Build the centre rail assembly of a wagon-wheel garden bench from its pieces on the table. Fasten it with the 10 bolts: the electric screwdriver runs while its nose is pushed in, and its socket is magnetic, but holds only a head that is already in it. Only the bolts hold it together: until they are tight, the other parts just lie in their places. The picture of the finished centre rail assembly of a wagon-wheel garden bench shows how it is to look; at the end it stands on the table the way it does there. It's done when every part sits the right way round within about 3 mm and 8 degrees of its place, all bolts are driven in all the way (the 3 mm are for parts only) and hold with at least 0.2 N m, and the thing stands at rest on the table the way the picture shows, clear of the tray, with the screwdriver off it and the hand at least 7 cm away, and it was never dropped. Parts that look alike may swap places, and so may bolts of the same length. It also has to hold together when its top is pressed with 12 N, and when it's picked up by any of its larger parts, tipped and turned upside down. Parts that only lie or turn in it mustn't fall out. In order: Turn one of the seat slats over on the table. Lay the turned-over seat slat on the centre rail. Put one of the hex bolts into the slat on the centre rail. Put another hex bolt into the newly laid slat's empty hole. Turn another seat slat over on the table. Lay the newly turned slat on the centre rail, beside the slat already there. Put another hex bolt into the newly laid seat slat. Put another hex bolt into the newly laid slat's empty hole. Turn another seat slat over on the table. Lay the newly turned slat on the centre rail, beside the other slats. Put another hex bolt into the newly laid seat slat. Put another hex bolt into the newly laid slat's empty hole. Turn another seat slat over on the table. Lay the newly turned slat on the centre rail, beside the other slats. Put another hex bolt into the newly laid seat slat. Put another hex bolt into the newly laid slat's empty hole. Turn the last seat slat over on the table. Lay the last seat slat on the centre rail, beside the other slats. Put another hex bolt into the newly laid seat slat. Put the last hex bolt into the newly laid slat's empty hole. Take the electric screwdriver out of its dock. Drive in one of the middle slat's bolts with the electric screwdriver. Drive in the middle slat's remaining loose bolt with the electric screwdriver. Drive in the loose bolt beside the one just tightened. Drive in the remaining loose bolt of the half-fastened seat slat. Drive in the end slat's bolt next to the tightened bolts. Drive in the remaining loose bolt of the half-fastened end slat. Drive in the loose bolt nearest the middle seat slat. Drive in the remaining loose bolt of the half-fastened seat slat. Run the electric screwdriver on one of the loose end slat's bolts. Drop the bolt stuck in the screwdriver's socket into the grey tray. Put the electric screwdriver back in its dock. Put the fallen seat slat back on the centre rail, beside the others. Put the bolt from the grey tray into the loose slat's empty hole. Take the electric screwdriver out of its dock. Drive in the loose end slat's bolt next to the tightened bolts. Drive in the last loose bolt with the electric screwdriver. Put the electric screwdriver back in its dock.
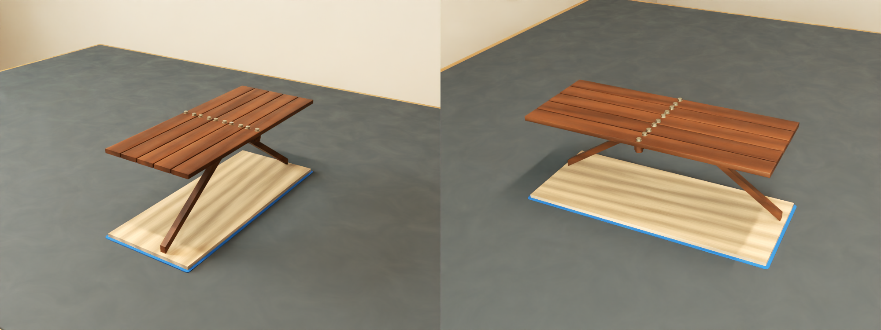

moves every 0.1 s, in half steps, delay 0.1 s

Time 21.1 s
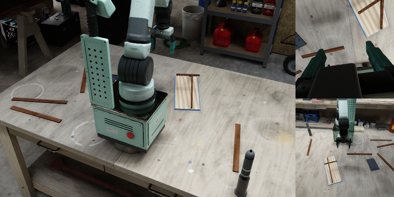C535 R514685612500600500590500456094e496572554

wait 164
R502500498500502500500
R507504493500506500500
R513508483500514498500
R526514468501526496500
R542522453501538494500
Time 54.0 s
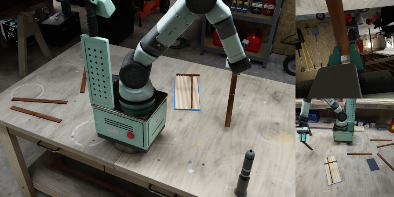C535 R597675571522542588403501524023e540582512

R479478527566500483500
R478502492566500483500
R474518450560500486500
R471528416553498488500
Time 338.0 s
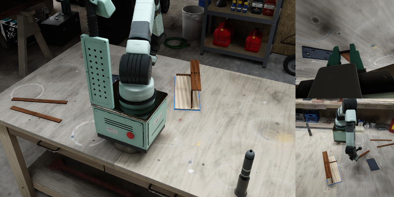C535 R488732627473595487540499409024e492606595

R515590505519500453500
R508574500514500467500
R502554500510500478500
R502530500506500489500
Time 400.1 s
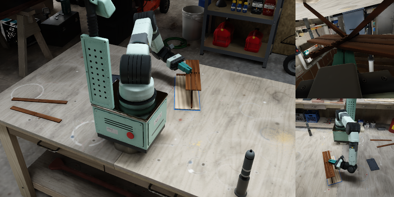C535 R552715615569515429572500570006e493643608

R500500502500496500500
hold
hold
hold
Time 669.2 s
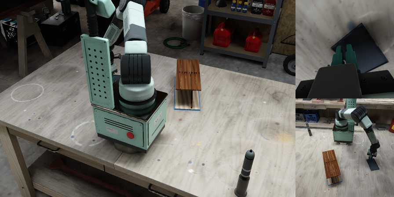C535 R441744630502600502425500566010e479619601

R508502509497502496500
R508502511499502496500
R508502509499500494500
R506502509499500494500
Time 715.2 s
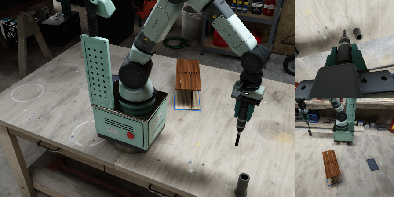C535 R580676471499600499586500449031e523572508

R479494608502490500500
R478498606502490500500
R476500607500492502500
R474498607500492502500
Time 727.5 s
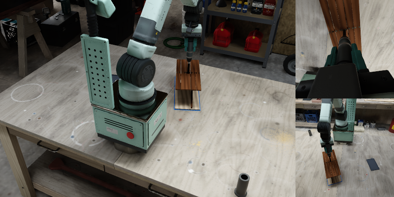C535 R549684614500600500600500493031e516578557

hold
hold
hold
R498496500
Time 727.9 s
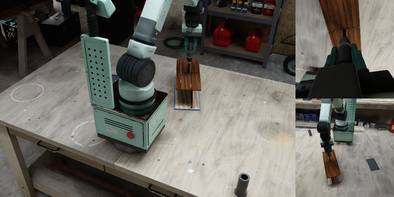C535 R550684615500600500600500493031e516578557

R496494499
R496490499
R498488498
R500488500
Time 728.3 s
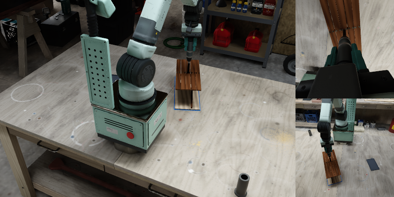C535 R549683614500600500600500493031e515578556

hold
hold
hold
hold
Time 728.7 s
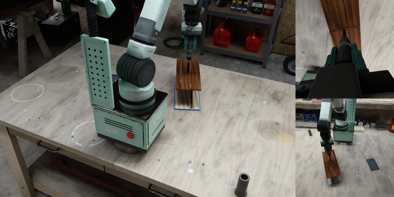C535 R549682614500600500600500493031e515577556

hold
hold
R502496508
R503494516
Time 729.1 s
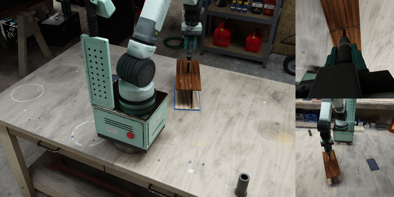C535 R549682614500600500600500493031e515577556

R504494522
R506494521
R505496513
R503498505
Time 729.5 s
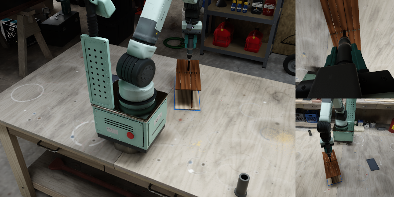C535 R550681619500600500600500493031e516579559

hold
hold
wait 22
R500498498
R501500494
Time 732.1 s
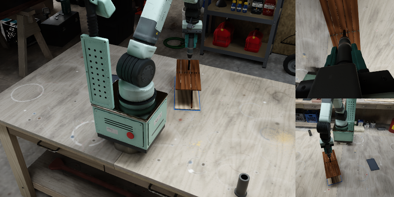C535 R550681619500600500600500493031e516579559

R504500491
R506502489500500502500
R506502489
R504504491
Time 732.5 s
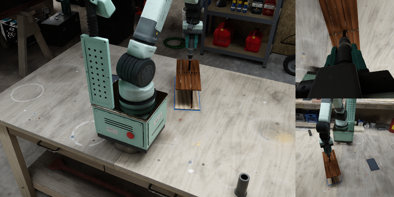C535 R551681617500600500600500493031e516579558

R503504493
hold
hold
R500498500
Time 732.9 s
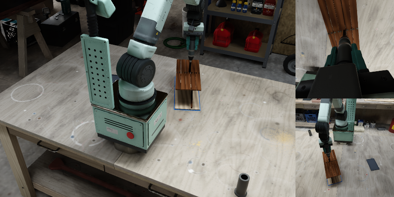C535 R552682616499600500600501493031e517579557

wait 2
R500500500
hold
R500502500
hold
R500500500
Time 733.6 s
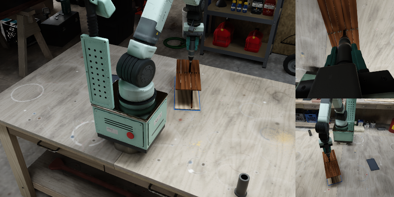C535 R552683616499600500600501493031e517579557

R500500502
R498500502
R498500500
R500500500
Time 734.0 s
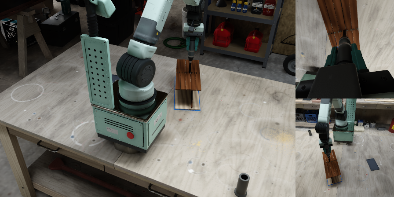C535 R551683616499600499600501493031e517579558

R500502500
R500498500
hold
hold
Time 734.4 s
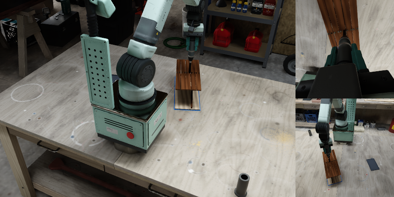C535 R551683616499600500600501493031e517579558

hold
hold
hold
hold
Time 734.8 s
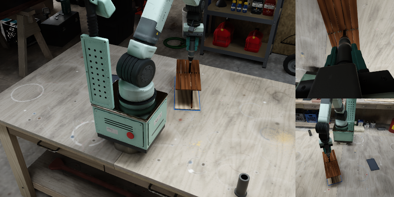C535 R551683616499600500600501493031e517579558

hold
hold
hold
hold
hold
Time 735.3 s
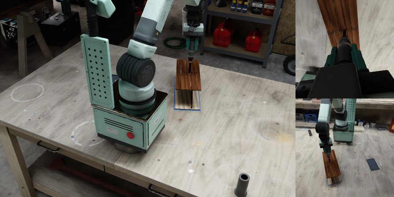C535 R551683616499600500600501493031e517579558

hold
hold
hold
hold
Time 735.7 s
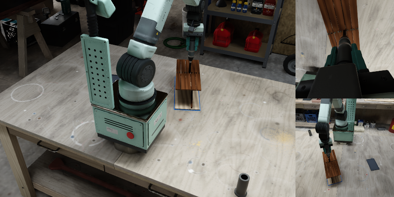C535 R551683616499600500600501493031e517579558

hold
hold
hold
hold
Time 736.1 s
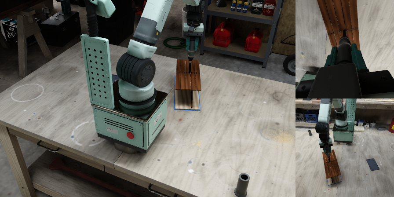C535 R551683616499600500600501493031e517579558

hold
R500500500
hold
R500502500
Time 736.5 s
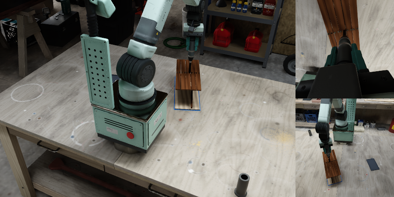C535 R552683616499600500600501493031e517579558

hold
R500504502
R500506502
hold
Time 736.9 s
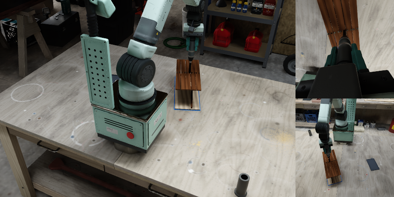C535 R552684616499600499600501493031e517579558

R500506500
hold
R498508500
hold
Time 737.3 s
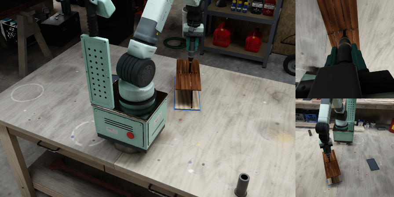C535 R552684616499600499600501493031e517579558

R498508500
hold
R500508500
hold
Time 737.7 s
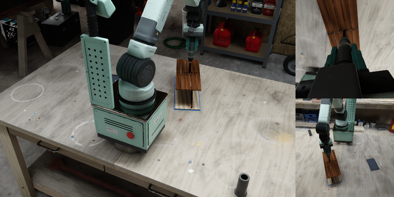C535 R551684616499600499600500493031e517579558

hold
hold
hold
R500508500
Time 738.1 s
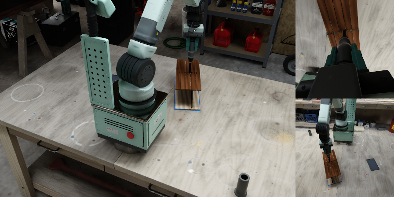C535 R552684616499600499600501493031e517579558

hold
hold
hold
R498508500
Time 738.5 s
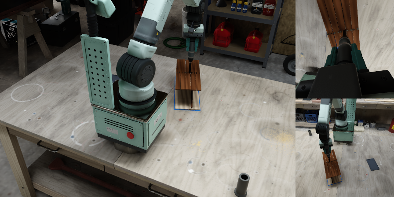C535 R552685616499600499600501493031e518580558

hold
hold
R500508500
hold
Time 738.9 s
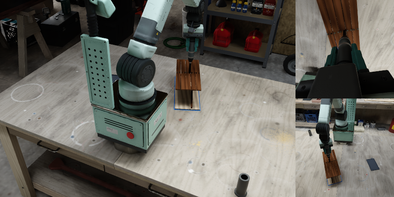C535 R551685616500600499600500493031e517580558

hold
hold
R500508500
hold
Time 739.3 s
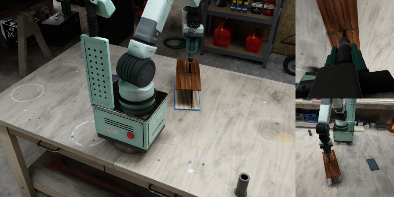C535 R552685616499600499600501493031e518580558

R498508500
R498508500
hold
R500508500
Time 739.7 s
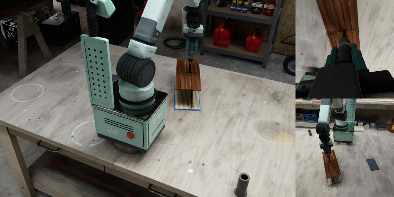C535 R551685616500600499600500493031e517580558

hold
R500508500
hold
hold
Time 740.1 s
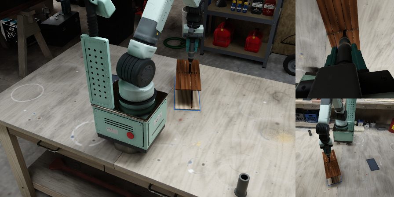C535 R552685616499600499600501493031e518580559

R500510500
hold
hold
hold
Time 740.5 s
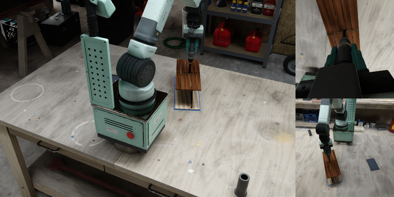C535 R552686616499600499600501493031e518580559

R500508500
hold
hold
hold
